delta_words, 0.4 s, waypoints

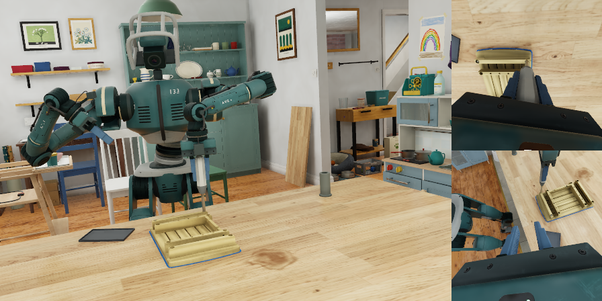R -404 153 1327, 70 71 8, 20 -8 -98, 32. L -103 288 1272, 0 100 -1, 99 0 12, 30. Base. Camera 447, -1 16 99, 100 8 0

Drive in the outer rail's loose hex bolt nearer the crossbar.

R right 1 down 1 near 1 tipaway 0 L down 7 tipaway 0 close 29 B500500500
